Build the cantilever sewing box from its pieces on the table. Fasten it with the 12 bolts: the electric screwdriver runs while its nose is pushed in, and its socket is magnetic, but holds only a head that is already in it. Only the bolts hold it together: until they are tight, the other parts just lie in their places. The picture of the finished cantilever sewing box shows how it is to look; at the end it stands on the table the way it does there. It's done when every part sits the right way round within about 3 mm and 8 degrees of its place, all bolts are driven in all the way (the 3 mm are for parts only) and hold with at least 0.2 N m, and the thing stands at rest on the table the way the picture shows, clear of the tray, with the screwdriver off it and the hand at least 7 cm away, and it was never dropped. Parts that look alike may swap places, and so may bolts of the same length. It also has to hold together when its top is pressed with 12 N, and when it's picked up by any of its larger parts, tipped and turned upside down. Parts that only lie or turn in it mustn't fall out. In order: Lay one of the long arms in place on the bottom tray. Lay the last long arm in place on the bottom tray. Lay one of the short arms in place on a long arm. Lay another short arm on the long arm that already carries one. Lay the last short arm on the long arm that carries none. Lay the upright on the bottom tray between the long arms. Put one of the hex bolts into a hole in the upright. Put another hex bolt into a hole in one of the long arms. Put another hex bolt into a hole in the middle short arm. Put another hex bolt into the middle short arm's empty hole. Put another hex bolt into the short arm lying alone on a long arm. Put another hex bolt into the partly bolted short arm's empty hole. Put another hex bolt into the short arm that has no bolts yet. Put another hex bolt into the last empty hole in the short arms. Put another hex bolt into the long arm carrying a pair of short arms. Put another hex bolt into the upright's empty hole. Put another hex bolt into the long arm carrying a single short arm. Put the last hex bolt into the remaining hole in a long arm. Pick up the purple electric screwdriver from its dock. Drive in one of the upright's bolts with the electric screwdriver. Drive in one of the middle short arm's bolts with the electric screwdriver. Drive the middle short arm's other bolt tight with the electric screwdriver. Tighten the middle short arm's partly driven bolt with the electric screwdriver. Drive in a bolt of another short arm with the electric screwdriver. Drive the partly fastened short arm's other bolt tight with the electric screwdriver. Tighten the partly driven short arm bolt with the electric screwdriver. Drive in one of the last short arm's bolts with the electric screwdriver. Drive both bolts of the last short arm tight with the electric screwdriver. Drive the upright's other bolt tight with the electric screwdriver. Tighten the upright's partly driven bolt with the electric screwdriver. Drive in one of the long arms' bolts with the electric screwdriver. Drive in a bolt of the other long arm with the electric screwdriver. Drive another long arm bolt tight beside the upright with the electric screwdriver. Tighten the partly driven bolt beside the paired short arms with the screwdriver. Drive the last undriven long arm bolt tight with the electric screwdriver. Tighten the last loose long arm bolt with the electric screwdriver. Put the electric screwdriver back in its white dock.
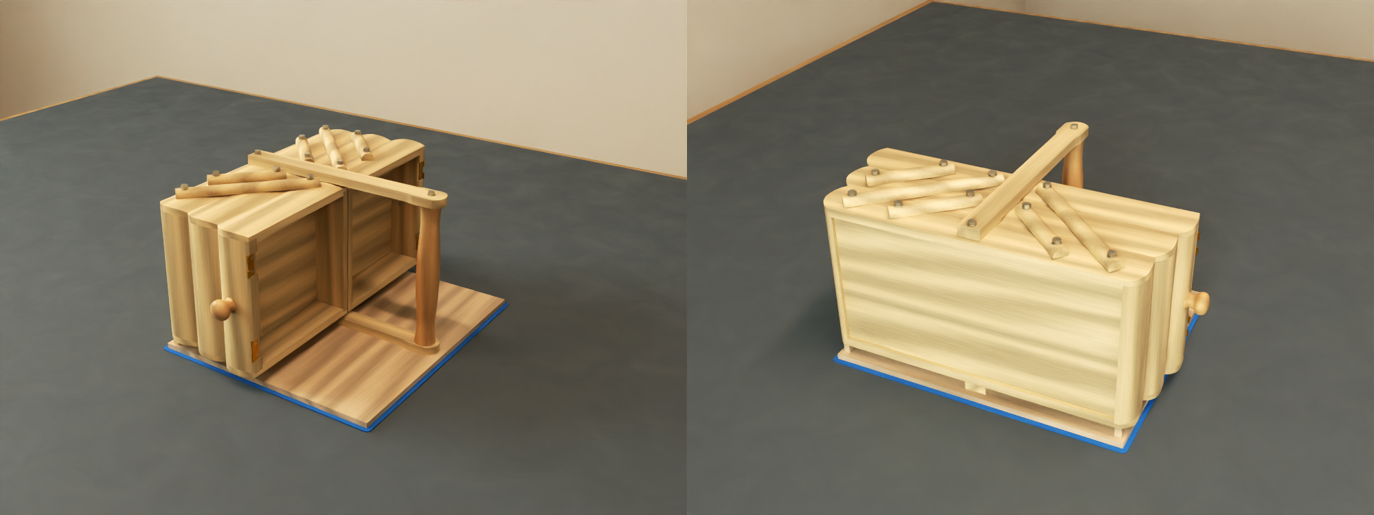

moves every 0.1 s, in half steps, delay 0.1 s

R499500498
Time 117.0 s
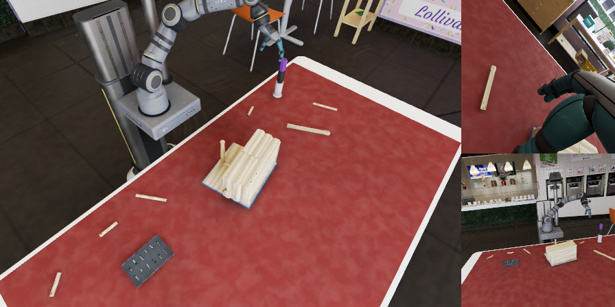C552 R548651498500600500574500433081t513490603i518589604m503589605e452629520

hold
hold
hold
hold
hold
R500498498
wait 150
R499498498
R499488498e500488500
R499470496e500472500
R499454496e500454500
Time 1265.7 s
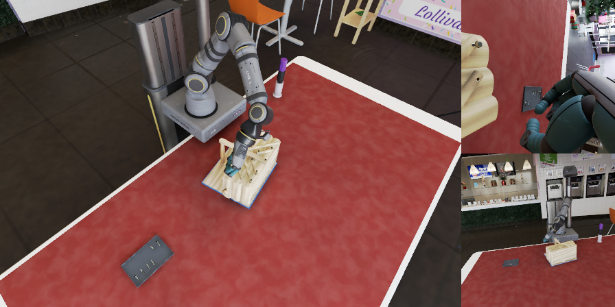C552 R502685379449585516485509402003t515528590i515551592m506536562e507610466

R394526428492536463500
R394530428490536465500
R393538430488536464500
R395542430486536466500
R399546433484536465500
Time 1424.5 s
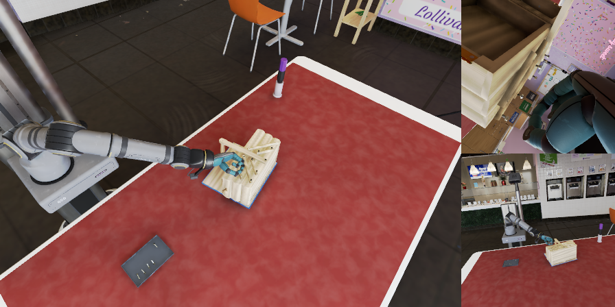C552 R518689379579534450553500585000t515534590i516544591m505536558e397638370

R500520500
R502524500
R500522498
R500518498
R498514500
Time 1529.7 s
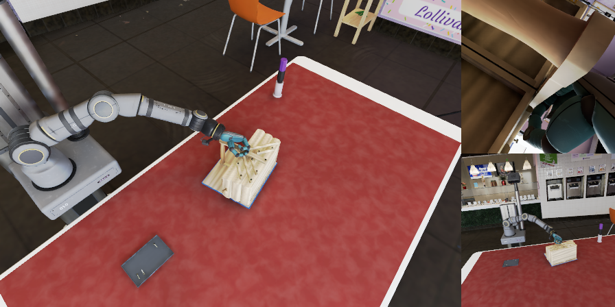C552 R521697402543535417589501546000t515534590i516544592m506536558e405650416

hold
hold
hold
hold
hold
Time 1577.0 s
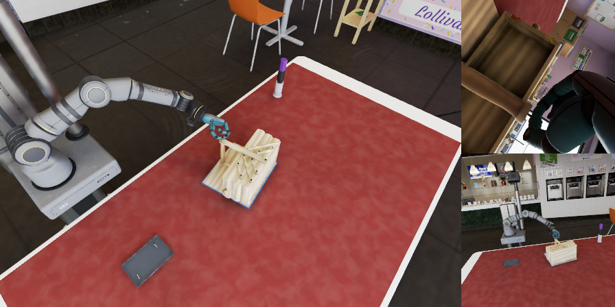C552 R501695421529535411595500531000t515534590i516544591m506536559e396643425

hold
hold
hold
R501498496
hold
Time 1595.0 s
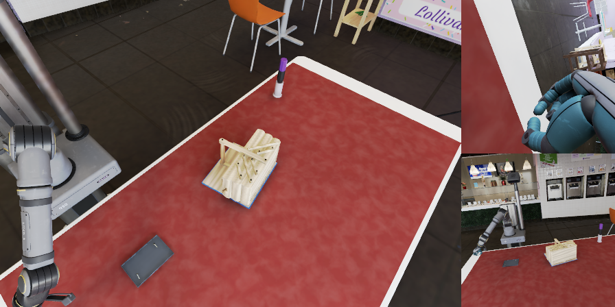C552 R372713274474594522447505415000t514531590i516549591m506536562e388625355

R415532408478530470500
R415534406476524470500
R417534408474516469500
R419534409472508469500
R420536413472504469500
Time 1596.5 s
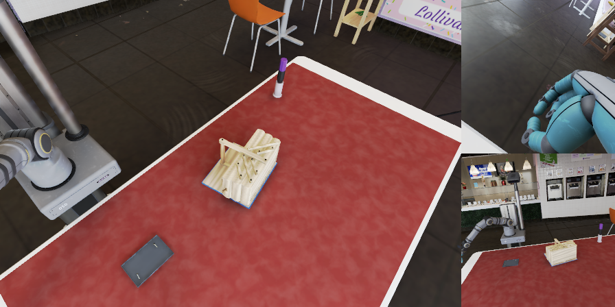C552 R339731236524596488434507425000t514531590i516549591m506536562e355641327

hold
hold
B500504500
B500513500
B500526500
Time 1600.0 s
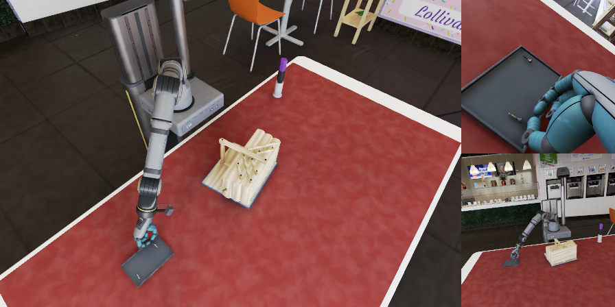C552 R440731335524596488434506425000t514531590i516549591m506536562e456641425

hold
hold
hold
hold
hold
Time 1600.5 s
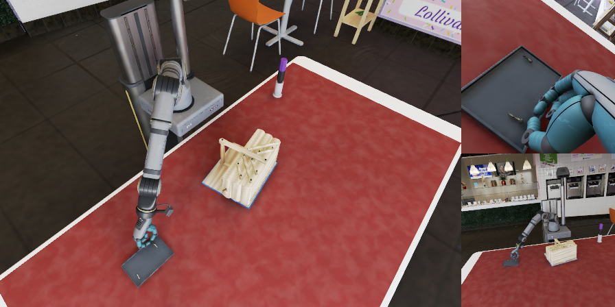C552 R440731335524596488434507425000t514531590i516549591m506536562e456641425

hold
hold
hold
hold
hold
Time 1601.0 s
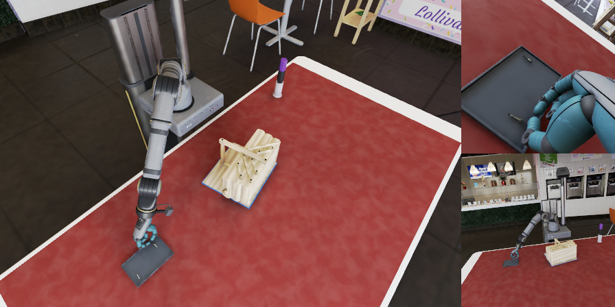C552 R440731335524596488434507425000t514531590i516549591m506536562e456641425

hold
hold
hold
hold
hold
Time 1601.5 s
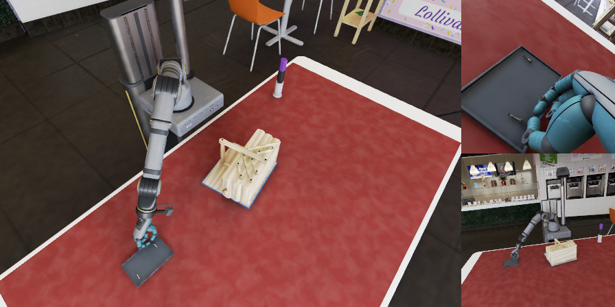C552 R440731335524596488434507425000t514531590i516549591m506536562e456641425

hold
hold
hold
hold
hold
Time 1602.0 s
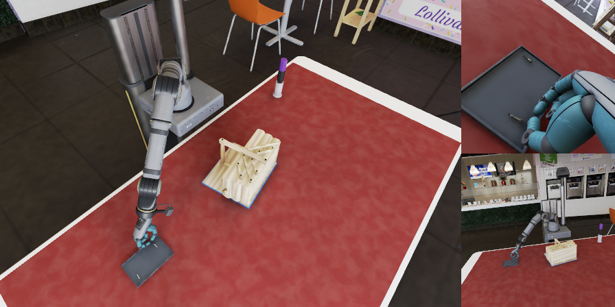C552 R440731335524596488434507425000t514531590i516549591m506536562e456641425

hold
hold
hold
hold
hold
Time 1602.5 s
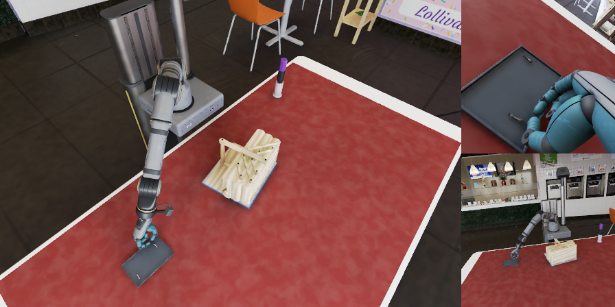C552 R440731335524596488434507425000t514531590i516549591m506536562e456641425

hold
hold
hold
hold
hold
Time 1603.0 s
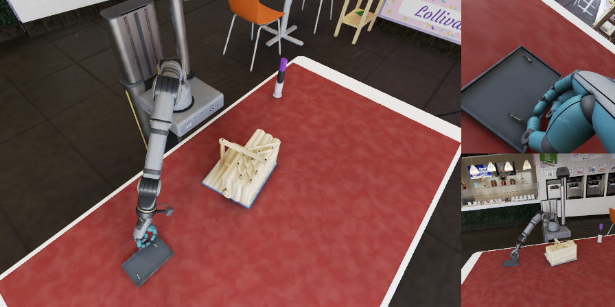C552 R440731335524596488434507425000t514531590i516549591m506536562e456641425

hold
hold
hold
hold
hold
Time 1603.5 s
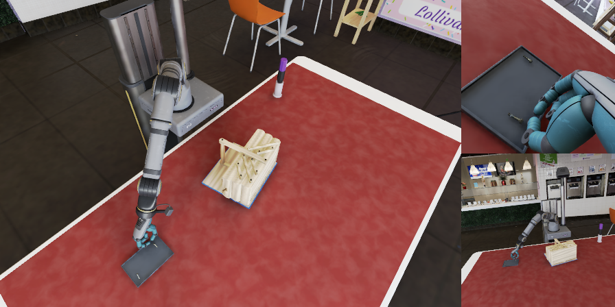C552 R440731335524596488434507425000t514531590i516549591m506536562e456641425

hold
hold
hold
hold
hold
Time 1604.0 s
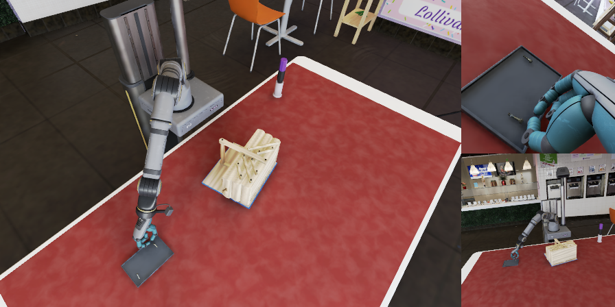C552 R440731335524596488434507425000t514531590i516549591m506536562e456641425

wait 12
R510504494500498500500
R519510488
R522520487500496500500
R517524490
R508520494
hold
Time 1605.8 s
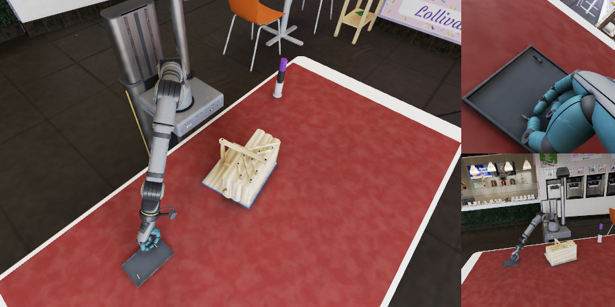C552 R443734333524596488436507424000t514531590i516549591m506536562e457645424

hold
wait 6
R502502500
R501504502
R501504502
R501506502
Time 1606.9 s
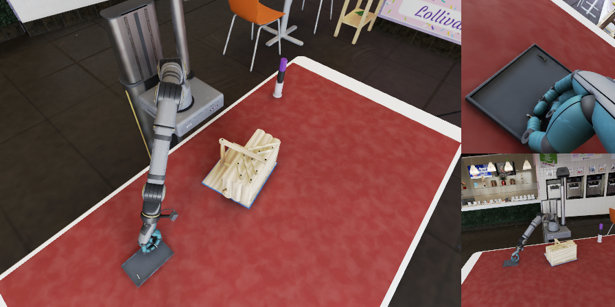C552 R443736332524596488436507424000t514531590i516548591m506536562e457646424

R501508502
hold
R500510500i499500501
R500508500
Rt500504500i500496501
R501506502
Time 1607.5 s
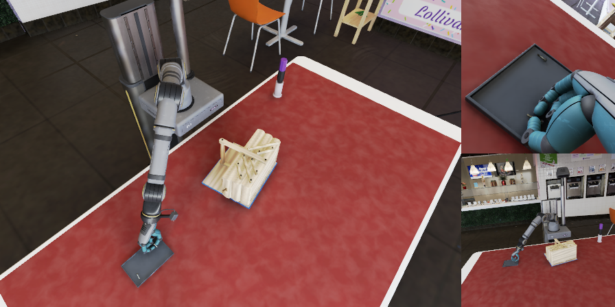C552 R443736332524596488436506424000t514531590i515548591m506536562e457646424

Ri500496501
Rt500501501i500499501
Rt500500499i500499499m500500499
Rm500500498
hold
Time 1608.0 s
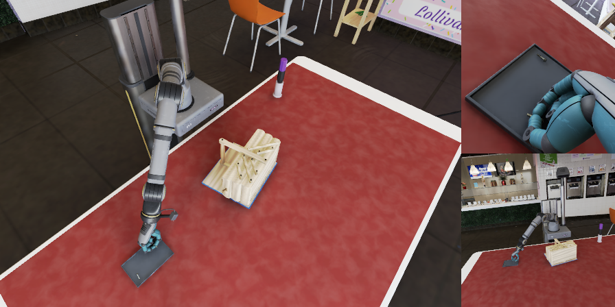C552 R443736332524596488436506424000t515534590i516545591m506536562e457646424

Rm500500498
Ri500500501m500500498
hold
hold
hold
hold
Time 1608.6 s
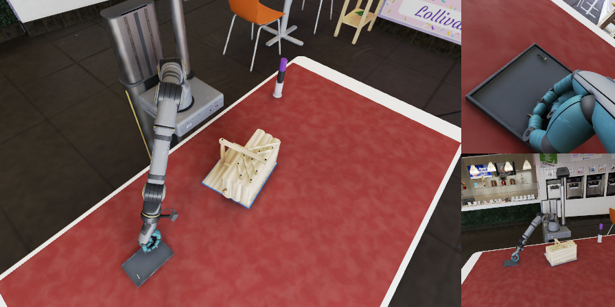C552 R443736332524596488436506424000t515533589i516544590m506536559e457646424

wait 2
Rt501502500i500499500m500500499
Rm500500498
R501506502
Ri500498500m500500498
R501508502t500502499
Rm500501498
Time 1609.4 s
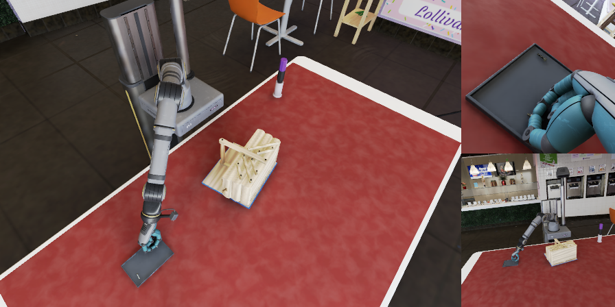C552 R443736332524596488436506424000t515533590i516544591m506536557e457646424

hold
hold
R501506502
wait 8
Re510506500
hold
R502502500i500499500
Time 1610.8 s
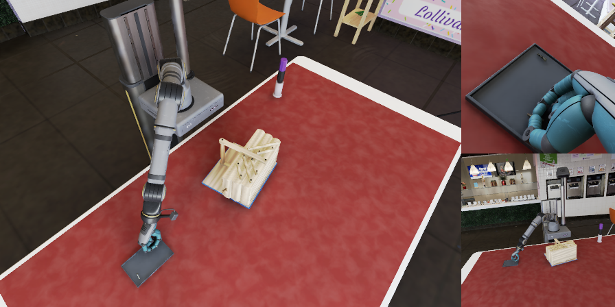C552 R443736332524596488436506424000t515533590i516544591m506537555e457646424

R500490500t500501500
R500480500i500500501m500500501
R500472500i500499500m500499502
R500474500
hold
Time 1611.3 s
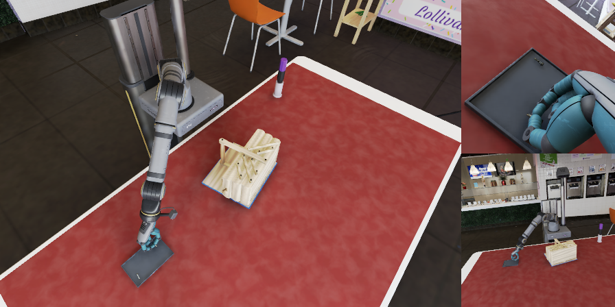C552 R443733332524596488436507424000t515533590i516545592m506537556e458645425

Rm499500501
hold
hold
Rm500500501
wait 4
Ri500498499
hold
hold
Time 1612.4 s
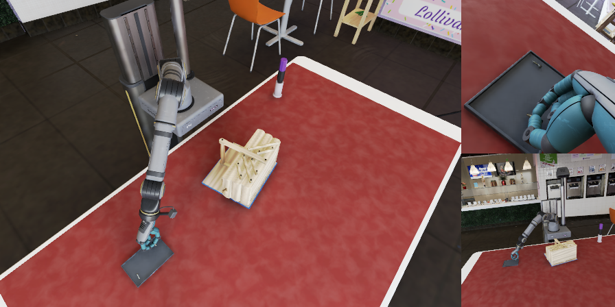C552 R443731332524596488436507424000t515533590i516544592m505536558e458644425

hold
hold
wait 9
Rt500501500
hold
hold
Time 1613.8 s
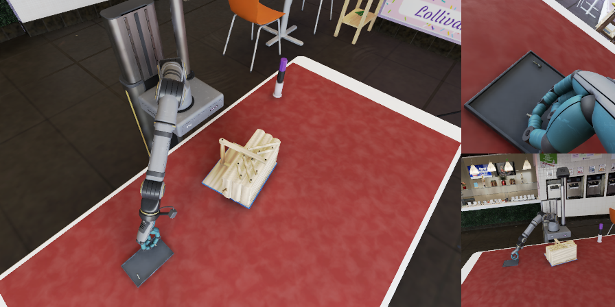C552 R443731332524596488436507424000t515533590i516544591m505536558e458644425

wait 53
R500496500
R501480502
R505460505500498500500
R515438514503494503500
R528424521504488507500
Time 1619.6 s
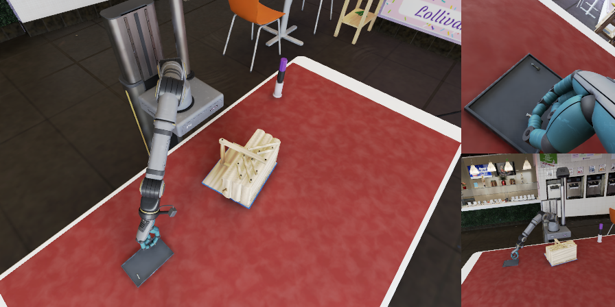C552 R443728333524596488436507423000t515533590i516544592m505536558e458641426

R542418531507482512500
R551420537509476514500
R559424545511474515500
R565432548510474517500
R570440553510474517500
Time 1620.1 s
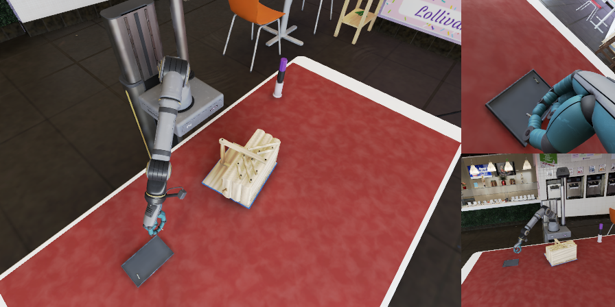C552 R452711340517598496447506415000t515533590i516544591m505536558e463628434

R573446556510472519500
R578450560508472518500
R582454561508472520500
R584458561508472520500
R584462561508472520500
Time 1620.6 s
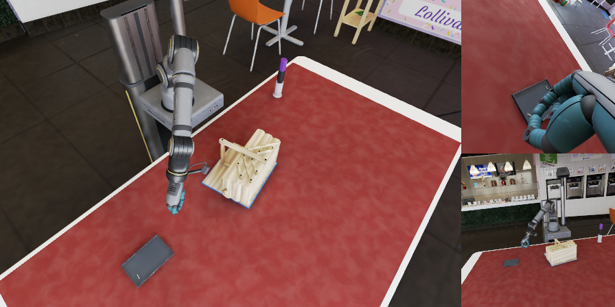C552 R468699353503600504465505406000t515533590i516544591m505536558e470618447

R586464563506472520500
R585468565504472519500
R587472568504472519500
R585476567501472521500
R585478565501472521500
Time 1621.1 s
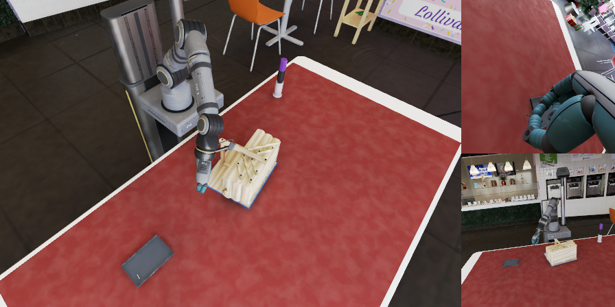C552 R487691367486599506486504401000t515533590i516544591m505536558e475612460

R585480567501472521500
R587484568499472520500
R587488568499472520500
R586490570497472520500
R590492573497470520500
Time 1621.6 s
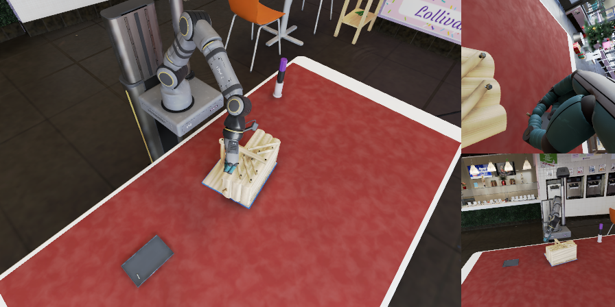C552 R506686383469595500508503400000t515533590i516544591m505536558e478610470

R593492576495468521500
R598494579493468523500
R600500579491466522500
R598504579491464522500
R595508576488464524500
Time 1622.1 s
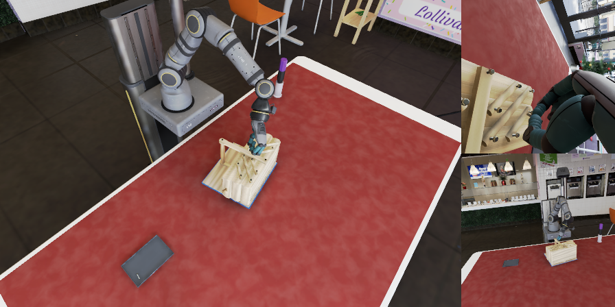C552 R527685400455588486532501405000t515533590i516544591m505536558e483611477

R593512576486464523500
R584518569487466522500
R569524557488468518500
R548528540491476512500
R529528523494486507500
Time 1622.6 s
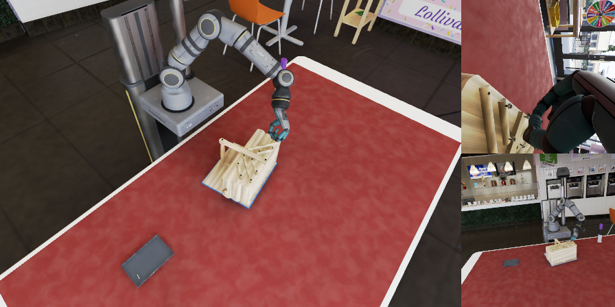C552 R547688415447577465556500417000t515534590i516544591m505536558e491617484

R512518511
R503508503500498500500
hold
hold
hold
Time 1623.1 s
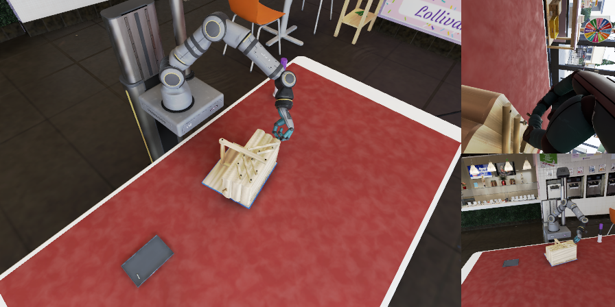C552 R551691419447574459561500421000t515534590i516544591m505536558e494619486

hold
hold
hold
R499500498
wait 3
R498498500497500505500
R500498500491500510500
R500498500488500516500
R502498500486500517500
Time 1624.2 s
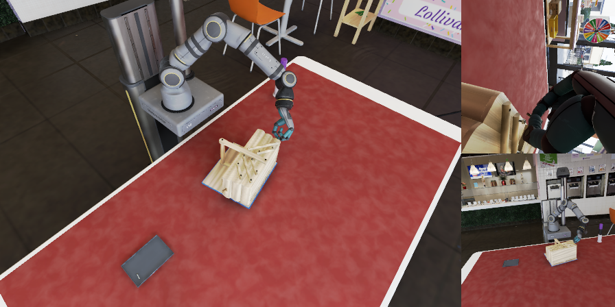C552 R551691419444571457561500421000t515534590i516544591m505536558e495620487

R500498500486500517500
R500498500486500517500
R498498500486500517500
R500498500487500520500
R500500500488500518500
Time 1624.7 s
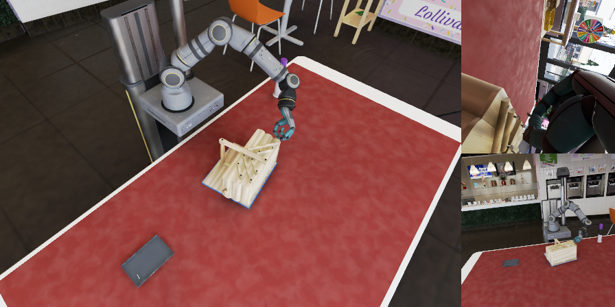C552 R551690419436558450561500421000t515534590i516544591m505536558e499625489

R500498500488500518500
R500498500486500517500
R500498500486500517500
R500500500486500517500
R500500500488500518500
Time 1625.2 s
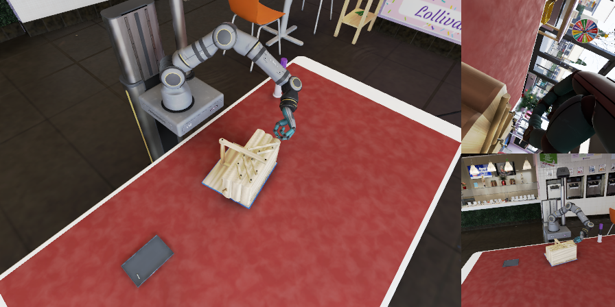C552 R551690419428542445561500421000t515534590i516544591m505536558e503630491

R500500498491500512500
R499500498
hold
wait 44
R499502498
R499510498
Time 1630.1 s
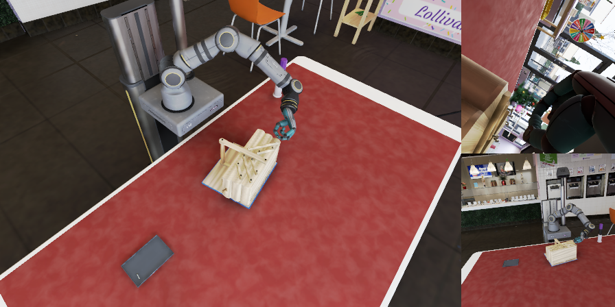C552 R551689419426535443561500421000t515534590i516544591m505536558e505633492

R499518498
R500522498
R500522498
R499520498
R498516500
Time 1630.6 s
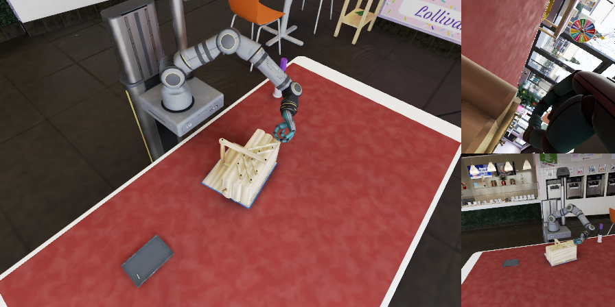C552 R551693419426535443561500421000t515534590i516544591m505536558e506635491

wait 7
R499500498
hold
hold
R500498500500498502500
hold
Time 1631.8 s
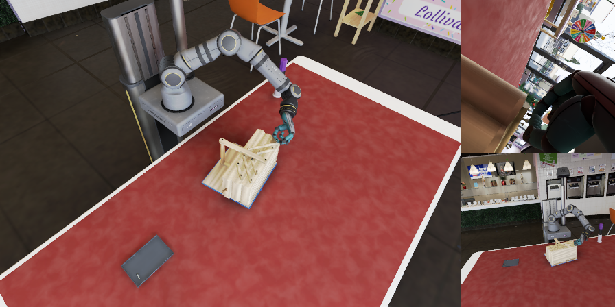C552 R551695419426535443561500421000t515534590i516544591m505536558e506636491

hold
R499500498
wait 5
R500500500
hold
hold
hold
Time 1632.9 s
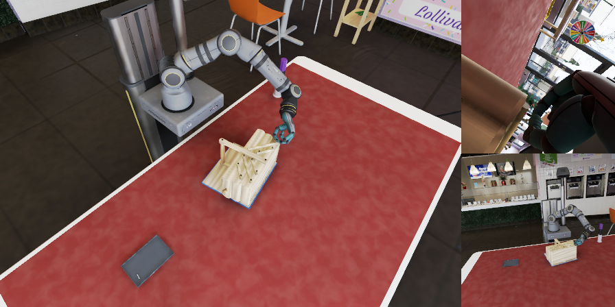C552 R551695419426534442562500421000t515534590i516544591m505536558e506636492

hold
hold
hold
hold
R499500498
R499502498
R500504498
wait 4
